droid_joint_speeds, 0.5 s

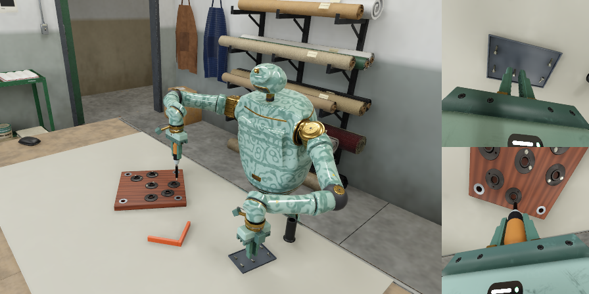R joints 110 53 -90 116 133 -113 100, 470 -230 177, 1 0 -100, 1 -100 0, 31. L joints 68 52 -57 91 108 -116 -29, 541 342 34, -1 0 -100, -98 18 1, 15. Torso joints 224. Base. Camera 1249 939 863, -61 -68 -42, -75 66 4

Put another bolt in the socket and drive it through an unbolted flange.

[-0.03, 0.00, 0.00, 0.02, -0.05, 0.03, 0.01, 1.00, 0.00, 0.00, 0.00, 0.00, 0.00, 0.00, 0.00, 0.87, 0.000, 0.000, 0.000, 0.000]
